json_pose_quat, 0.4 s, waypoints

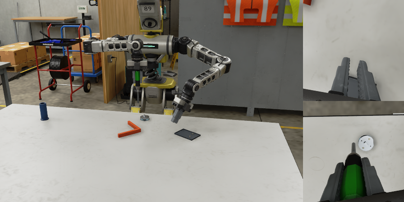R 364 -12 225, 0 0 -100, -21 98 -1, 27. L 492 224 52, 28 -40 -87, -67 57 -48, 14. Base. Camera 2005 431 697, -92 -20 -33, -21 98 -1
{"right": {"position": [0.364, -0.012, 0.225], "rotation": [0.002, -0.105, 0.995, -0.002], "gripper": 0.027}, "left": {"position": [0.492, 0.224, 0.052], "rotation": [0.050, -0.390, 0.886, -0.247], "gripper": 0.014}, "base": [0.000, 0.000, 0.000]}

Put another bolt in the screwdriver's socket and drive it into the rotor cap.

{"right": {"position": [0.364, -0.012, 0.226], "gripper": 0.000}, "left": {"position": [0.543, 0.274, 0.047], "rotation": [0.135, -0.207, 0.962, -0.118]}}
